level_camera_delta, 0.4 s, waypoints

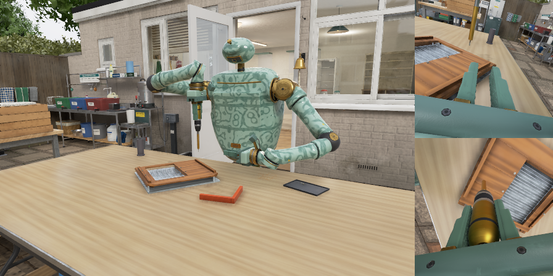R -48 153 1308, 0 100 0, -41 0 -91, 30. L 86 309 1255, -82 -1 57, 57 0 82, 18. Base. Camera 1182, 0 19 98, 100 2 0

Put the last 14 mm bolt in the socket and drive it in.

R414525535500501500487 L500500500500500500500 B500500500
